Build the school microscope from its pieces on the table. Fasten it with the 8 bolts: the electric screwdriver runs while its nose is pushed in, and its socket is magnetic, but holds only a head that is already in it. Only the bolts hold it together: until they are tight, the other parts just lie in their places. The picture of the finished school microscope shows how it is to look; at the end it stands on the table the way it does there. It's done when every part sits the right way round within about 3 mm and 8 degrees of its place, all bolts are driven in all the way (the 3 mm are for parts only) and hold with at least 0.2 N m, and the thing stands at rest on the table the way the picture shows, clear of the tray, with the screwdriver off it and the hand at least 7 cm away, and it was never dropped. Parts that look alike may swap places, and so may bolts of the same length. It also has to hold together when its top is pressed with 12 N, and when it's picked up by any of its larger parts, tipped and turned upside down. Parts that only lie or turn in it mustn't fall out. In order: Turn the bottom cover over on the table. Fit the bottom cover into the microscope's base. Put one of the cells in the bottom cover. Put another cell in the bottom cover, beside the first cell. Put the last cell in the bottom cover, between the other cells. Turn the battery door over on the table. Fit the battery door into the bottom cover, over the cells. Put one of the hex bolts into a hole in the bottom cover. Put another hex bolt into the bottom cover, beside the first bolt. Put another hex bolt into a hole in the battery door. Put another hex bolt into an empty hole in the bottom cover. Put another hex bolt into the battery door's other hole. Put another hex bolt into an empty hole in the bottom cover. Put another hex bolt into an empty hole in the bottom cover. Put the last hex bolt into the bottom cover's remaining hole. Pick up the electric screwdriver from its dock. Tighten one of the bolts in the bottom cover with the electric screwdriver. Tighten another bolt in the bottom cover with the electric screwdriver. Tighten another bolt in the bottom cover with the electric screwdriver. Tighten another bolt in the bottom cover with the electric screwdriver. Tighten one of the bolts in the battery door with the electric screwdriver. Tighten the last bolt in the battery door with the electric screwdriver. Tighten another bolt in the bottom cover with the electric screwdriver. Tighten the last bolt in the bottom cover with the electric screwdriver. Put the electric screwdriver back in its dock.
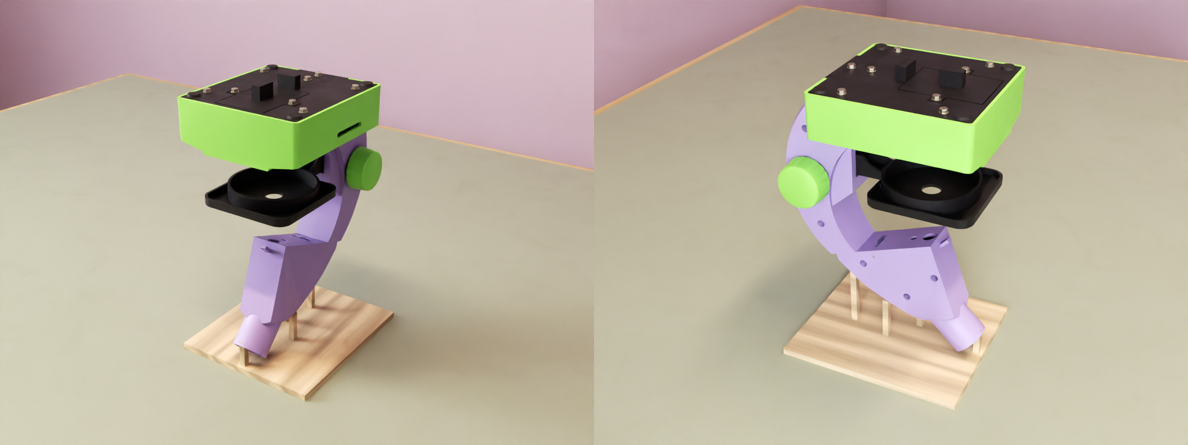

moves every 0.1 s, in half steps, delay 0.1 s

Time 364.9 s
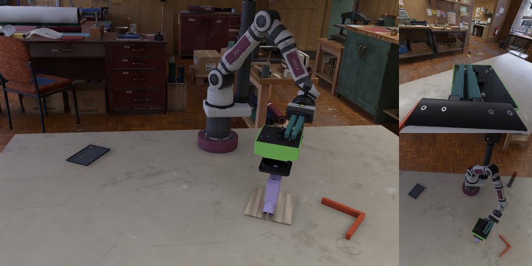C524 R564601481457521412410500544006

hold
hold
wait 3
R500500500500500500515
R500500500500500500504
hold
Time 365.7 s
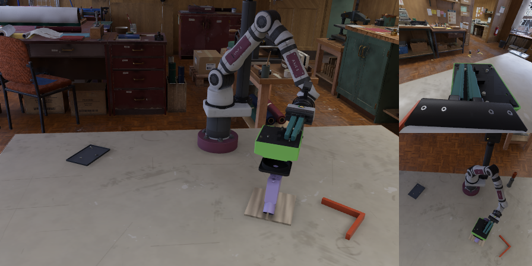C524 R564601481457521412410500543007

hold
hold
hold
hold
hold
